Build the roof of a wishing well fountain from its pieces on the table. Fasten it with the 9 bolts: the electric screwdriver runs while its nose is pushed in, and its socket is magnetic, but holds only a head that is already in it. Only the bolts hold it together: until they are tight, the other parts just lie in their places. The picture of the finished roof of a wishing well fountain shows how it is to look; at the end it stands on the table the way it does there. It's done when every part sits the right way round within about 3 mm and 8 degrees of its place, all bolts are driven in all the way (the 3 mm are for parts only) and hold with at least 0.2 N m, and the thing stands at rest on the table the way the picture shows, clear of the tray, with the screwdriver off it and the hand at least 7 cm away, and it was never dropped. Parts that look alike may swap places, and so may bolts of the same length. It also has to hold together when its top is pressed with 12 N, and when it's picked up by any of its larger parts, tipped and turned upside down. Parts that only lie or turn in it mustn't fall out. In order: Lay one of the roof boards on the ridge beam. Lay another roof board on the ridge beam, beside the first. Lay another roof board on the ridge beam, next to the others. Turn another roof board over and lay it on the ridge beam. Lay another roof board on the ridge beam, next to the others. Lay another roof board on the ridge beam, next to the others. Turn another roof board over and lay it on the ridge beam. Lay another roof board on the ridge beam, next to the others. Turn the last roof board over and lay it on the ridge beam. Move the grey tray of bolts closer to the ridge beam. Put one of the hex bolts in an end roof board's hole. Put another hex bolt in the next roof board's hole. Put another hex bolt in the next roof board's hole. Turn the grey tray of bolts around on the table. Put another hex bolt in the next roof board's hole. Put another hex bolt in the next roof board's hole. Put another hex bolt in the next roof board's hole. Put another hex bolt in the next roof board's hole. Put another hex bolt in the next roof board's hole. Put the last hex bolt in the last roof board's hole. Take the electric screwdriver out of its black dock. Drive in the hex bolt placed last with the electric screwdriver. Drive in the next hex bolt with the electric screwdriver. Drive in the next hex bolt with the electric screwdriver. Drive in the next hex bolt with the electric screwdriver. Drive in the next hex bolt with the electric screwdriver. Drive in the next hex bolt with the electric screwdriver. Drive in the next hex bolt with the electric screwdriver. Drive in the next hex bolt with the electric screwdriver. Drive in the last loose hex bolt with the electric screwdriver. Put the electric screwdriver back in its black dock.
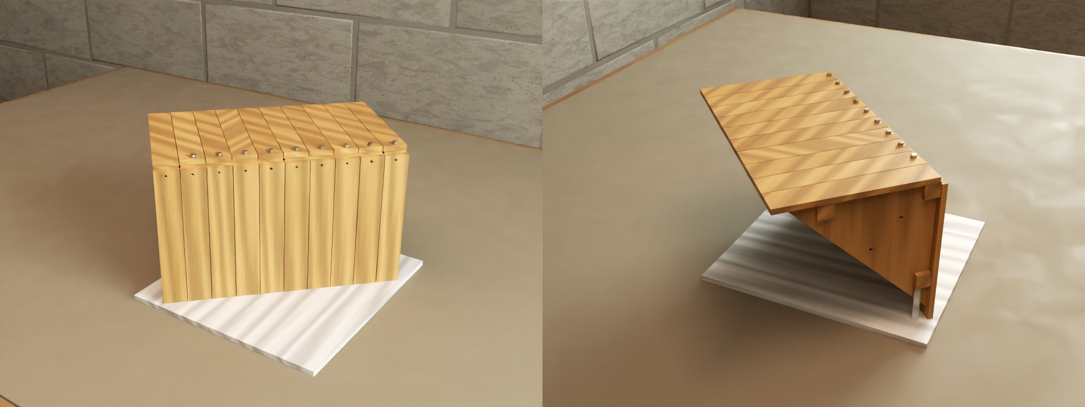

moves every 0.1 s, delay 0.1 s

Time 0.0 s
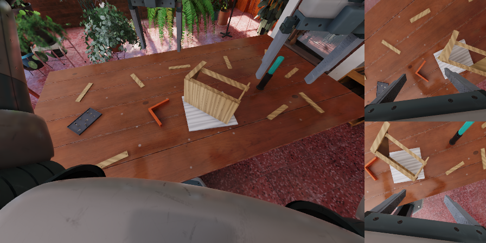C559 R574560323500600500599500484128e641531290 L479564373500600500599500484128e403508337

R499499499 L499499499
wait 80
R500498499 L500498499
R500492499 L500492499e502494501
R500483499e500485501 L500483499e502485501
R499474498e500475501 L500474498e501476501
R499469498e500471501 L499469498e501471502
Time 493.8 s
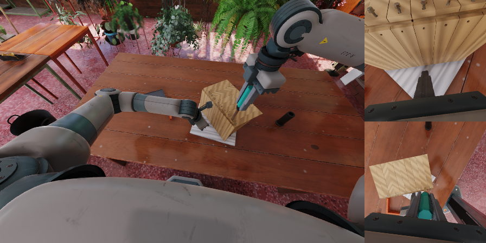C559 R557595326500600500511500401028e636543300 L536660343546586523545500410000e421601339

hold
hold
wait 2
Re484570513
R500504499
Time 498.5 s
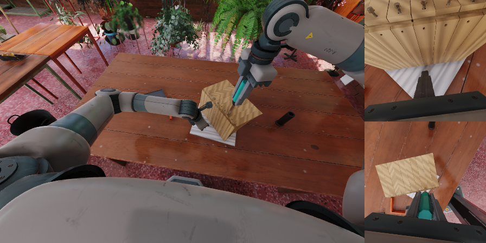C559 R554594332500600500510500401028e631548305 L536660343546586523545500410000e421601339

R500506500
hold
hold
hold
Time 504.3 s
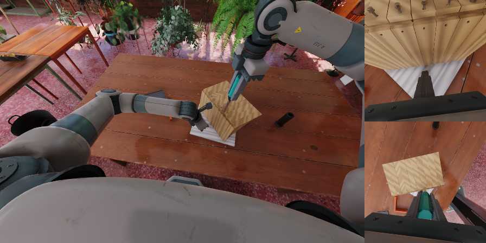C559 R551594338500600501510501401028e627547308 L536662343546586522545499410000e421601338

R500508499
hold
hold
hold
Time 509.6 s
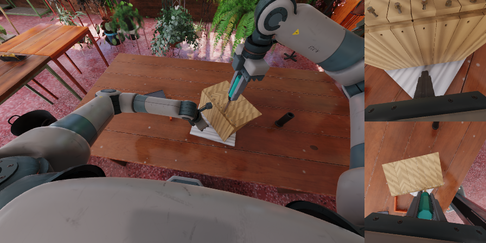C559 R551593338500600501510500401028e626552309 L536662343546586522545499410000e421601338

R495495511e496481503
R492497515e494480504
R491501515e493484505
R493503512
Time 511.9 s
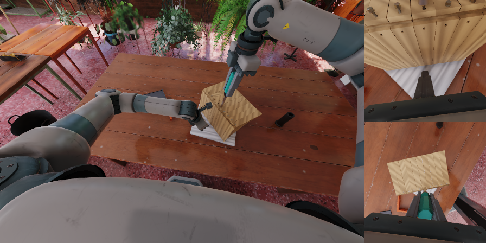C559 R548595344500600501510501401028e624545311 L536661343546586522545499410000e421601338

R500505500
R500505500
R500505500
R500505500
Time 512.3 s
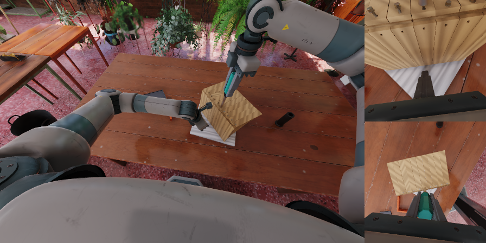C559 R548595344500600501510501401028e624546311 L536661343546586522545499410000e421601338

R500506500
hold
hold
hold
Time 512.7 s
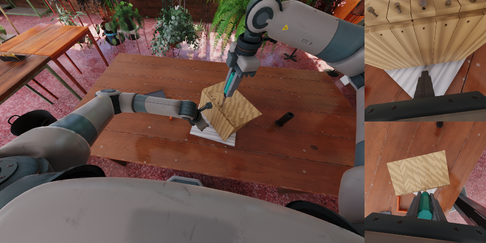C559 R548595345500600501510501401028e624546311 L536661343546586523545499410000e421601338

R500506500
hold
R500506500
R500507500
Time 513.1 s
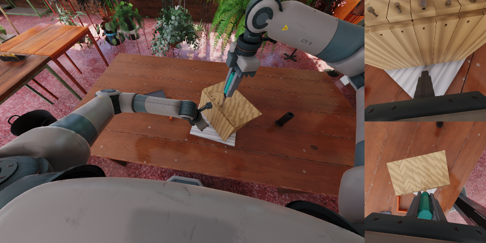C559 R548595345500600500510500401028e624546311 L536661343546586523545499410000e421601338

hold
hold
R500506500
hold
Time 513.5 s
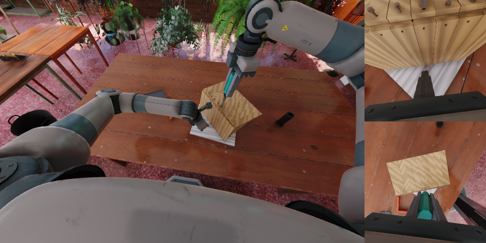C559 R548596345500600500510500401028e624546311 L536661343546586523545499410000e421601338

hold
R500506500
R500507500
hold
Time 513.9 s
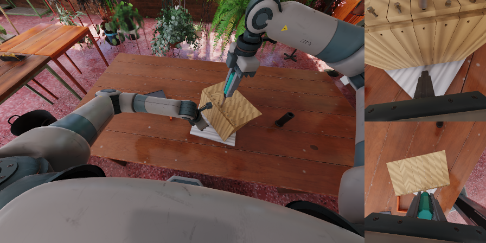C559 R548596345500600500510500401028e624546311 L536661343546586523545499411000e421601338

R500506500
hold
R500506500
hold
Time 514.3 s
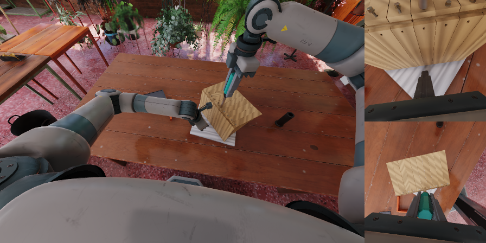C559 R548596345500600500510500401028e624546311 L536661343546586523545499411000e421601338

R500507500
hold
R500506500
hold
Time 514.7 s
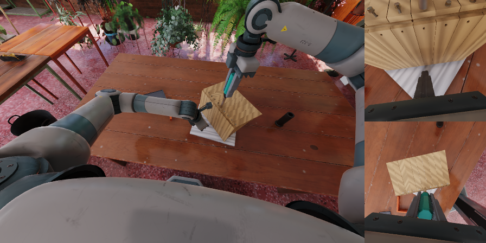C559 R548596345500600500510500401028e624547311 L536661343546586523545499411000e421601338

hold
R500506500
hold
R500507500
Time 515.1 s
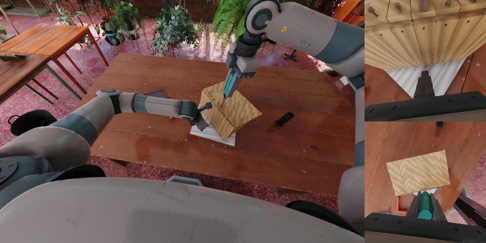C559 R548596345500600500510500401028e624547311 L536661343546586522545499411000e421601338

hold
hold
R500506500
hold
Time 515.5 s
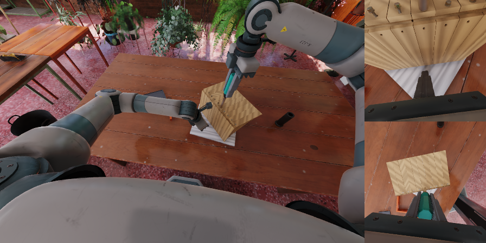C559 R548596345500600500511500401028e624547311 L536661343546586523545500411000e421601338

hold
hold
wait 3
Re493540505
R500504500
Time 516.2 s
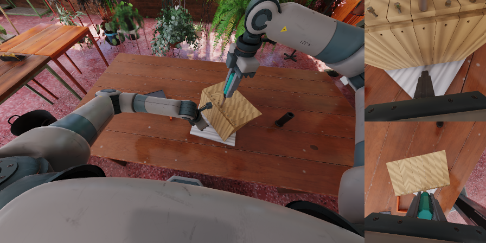C559 R548596345500600500510500401028e623549312 L536661343546586523545500411000e421601339

R500498500e495520503
R501493500e501494499 Le501504499
R500489499e502484498
R500488500e502483499 Le501507500
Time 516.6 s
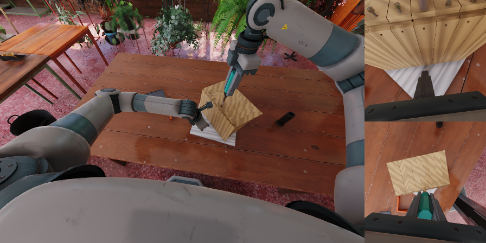C559 R548593344500600500510500401028e622551312 L536660343546586522545499410000e421600338

R499486502e500480500
R497491505e498482501 Le501507499
R494494511e495480502
R493499514e493481504
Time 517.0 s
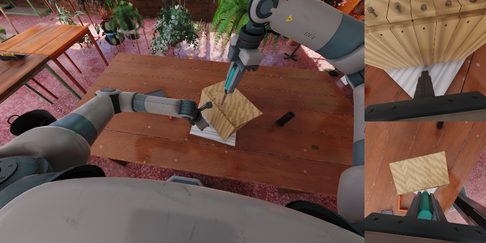C559 R547589346500600500510500401028e622543312 L536659343546586522545500410000e421600339

R493501515e492484504
R494502512
hold
R498500503 L498511499
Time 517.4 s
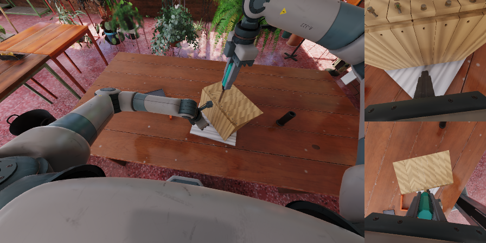C559 R545590350500600500510500401028e620539313 L536659343546586522545499410000e421600339

hold
R500499500
hold
L499510499
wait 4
R500500499
R500503499
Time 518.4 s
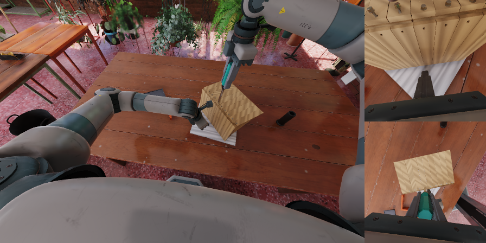C559 R545590351500600500510500401028e620539313 L536659343546586522545499410000e421600339

R500506499
R500507500
R500508500
R500508500
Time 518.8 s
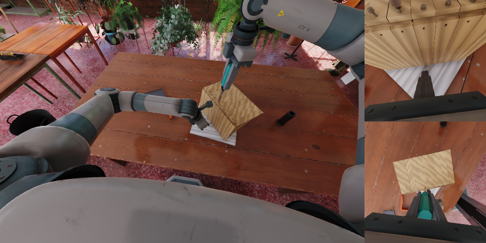C559 R545591351500600500510500401028e620540314 L536659343546586523545500410000e421600339

hold
L498511499
R500506500
R501505500
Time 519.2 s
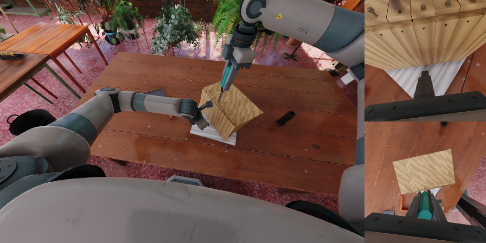C559 R545592351500600500510500401028e620541314 L536659343546586523545500410000e421600339

R500506500
R500506500
R500506500
hold
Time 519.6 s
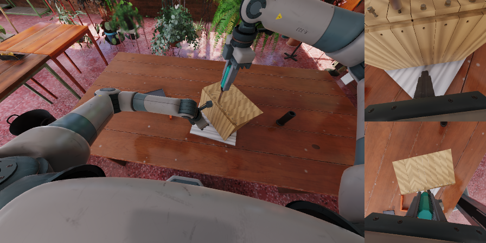C559 R545593351500600500510500401028e620541314 L536659343546586523545500410000e421600339

R501507500
hold
hold
hold
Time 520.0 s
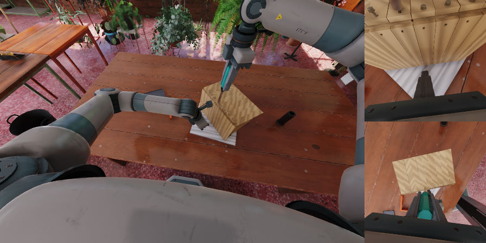C559 R545593351500600500510500401028e620541314 L536659343547586523545500410000e421600339

hold
R500507500
hold
hold
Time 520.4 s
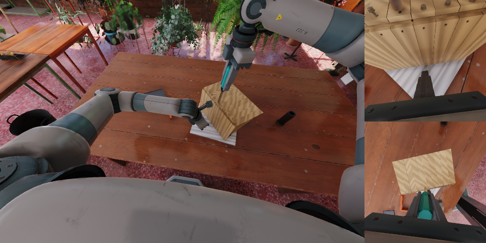C559 R545593351500600500510500401028e620541314 L536659343547586523544500410000e421600339

hold
hold
R500507500
hold
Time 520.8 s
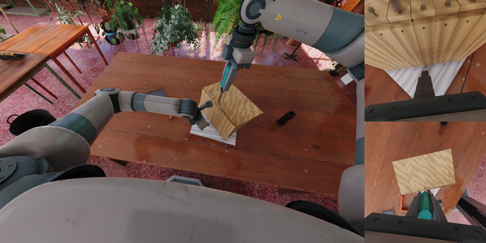C559 R545593351500600500510500401028e620541314 L536659343547586523544500410000e421600339

hold
hold
R501507500
hold
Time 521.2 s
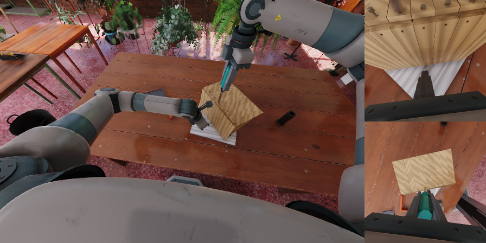C559 R545593351500600500510500401028e620541314 L536659343547586523545500410000e421600339

hold
R500507500
hold
hold
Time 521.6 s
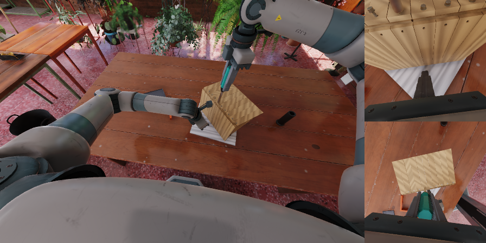C559 R545593351500600500510500401028e620541314 L536659343547586523544500410000e421600339

hold
R500507500
hold
hold
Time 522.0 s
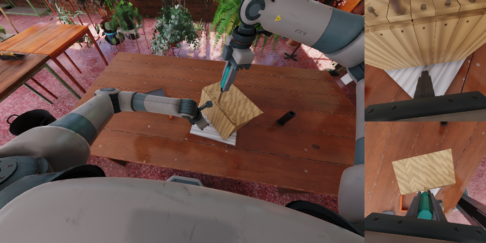C559 R545593351500600500510500401028e620541314 L536659343547586523544500410000e421600339

hold
R501507500
hold
hold
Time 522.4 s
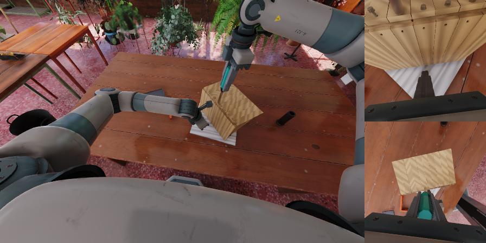C559 R545594351500600500510500401028e620542314 L536659343547586523544499410000e421600339

R500507500
hold
hold
hold
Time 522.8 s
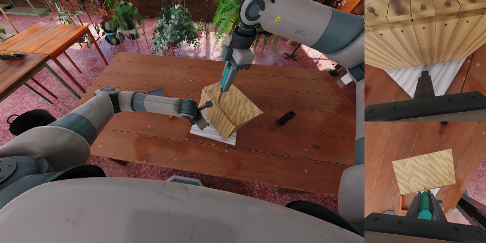C559 R545594351500600500511500401028e620542314 L536659343547586523544500410000e421600339

hold
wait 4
R501503500
R501498499
R501493499
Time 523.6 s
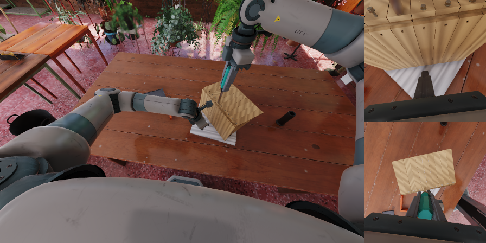C559 R545593351500600500510500401028e620541314 L536659343547586523544499410000e421600339

R500489499e499488499
R500488500e499483499
R499486502e497480500
R496491506 L498510499
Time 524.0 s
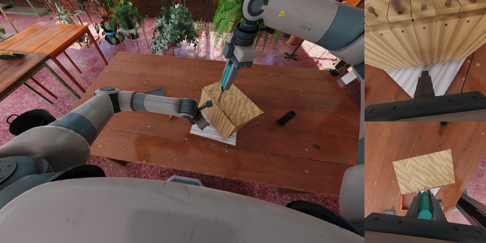C559 R545591350500600500510500401028e620538313 L536658343546586522544499410000e421600338

R493496512
R492500516
R493502516 L498511499
R494503511
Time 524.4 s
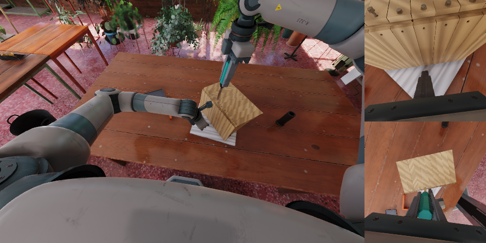C559 R543590355500600500510500401028e616536315 L536659343546586522544499410000e421600338

hold
R499500502
hold
hold
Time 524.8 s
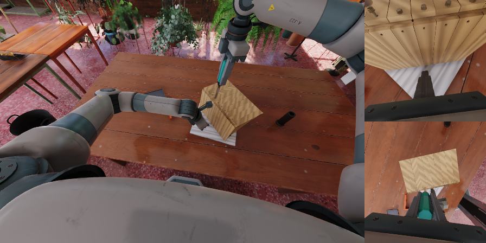C559 R542591357500600500510500401028e615536316 L536659343546586522544499410000e421600338

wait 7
R500502500
R499505500
R499507500
R500507499
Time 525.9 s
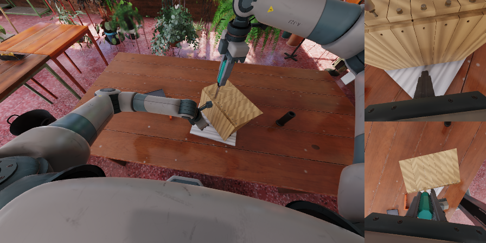C559 R542592357500600500510500401028e615537316 L536659343546586522544499410000e421600338

R500508499
hold
hold
R500505500
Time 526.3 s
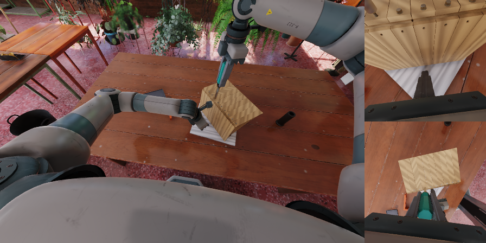C559 R542593357500600500510500401028e615538316 L536659343546586523544499410000e421601339

R500506500
hold
R500506500
R500507500
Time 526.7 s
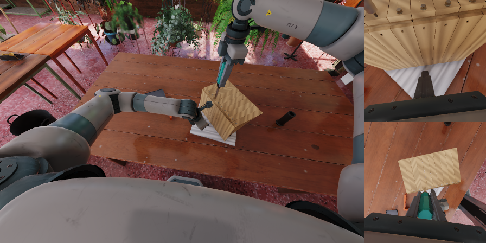C559 R542593357500600500510500401028e615538316 L536659343547586523544499410000e421601339

hold
hold
R500507500
hold
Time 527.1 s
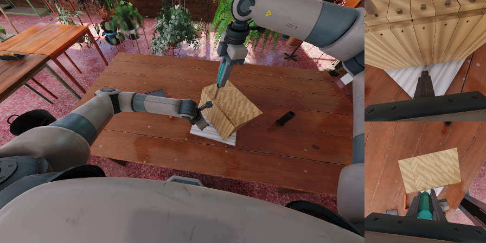C559 R542593357500600500510500401028e615538317 L536659343547586523544500410000e421601339

hold
R500507500
hold
R500507500
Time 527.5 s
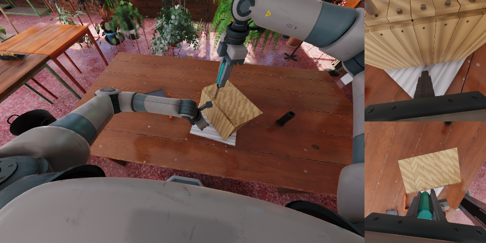C559 R542593357500600500510500401028e615538317 L536659343547586523544500410000e421601339

hold
R500507500
hold
R500508500
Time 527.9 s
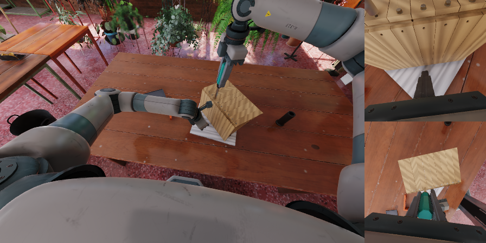C559 R542594357500600500510500401028e615538317 L536659343547586523544499410000e421601339

hold
R500507500
hold
hold
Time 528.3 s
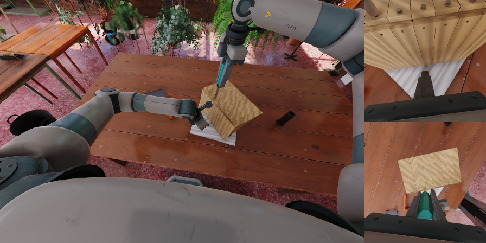C559 R542594357500600500510500401028e615538317 L536659343547586523544499410000e421601339

R500507500
hold
R500507500
hold
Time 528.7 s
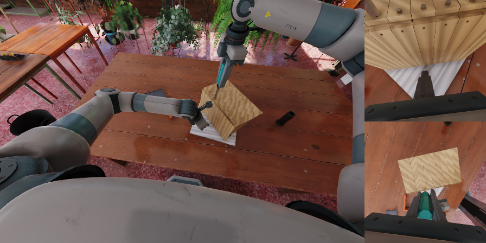C559 R542594357500600500510500401028e615539317 L536659343546586523544499410000e421601339

R500508500
hold
R500507500
hold
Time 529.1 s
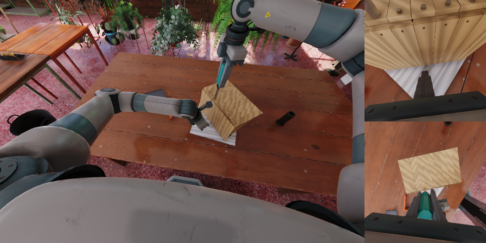C559 R542594357500600500510500401028e615539317 L536659343546586523544500410000e421601339

hold
R500507500
hold
R500507500
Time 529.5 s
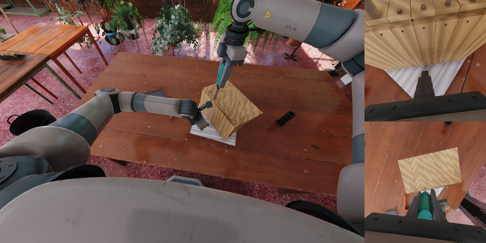C559 R542594357500600500510500401028e615539317 L536659343546586523544499410000e421601339

hold
R500507500
hold
R500508500
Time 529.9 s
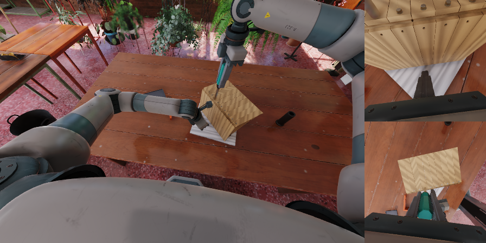C559 R542594357500600500511500401028e615539317 L536659343546586523544499410000e421601339

hold
hold
hold
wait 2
Re495542505
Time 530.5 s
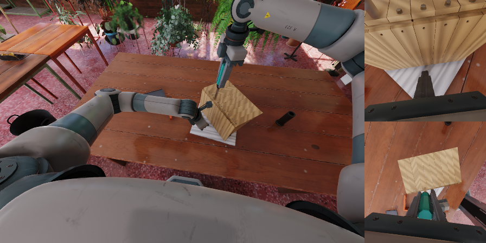C559 R542594357500600500510500401028e615539317 L536659343546586523545500410000e421601339

R500505500
R501500500e497523503
R501494500e501496499
R501489499e502485498 L498510499
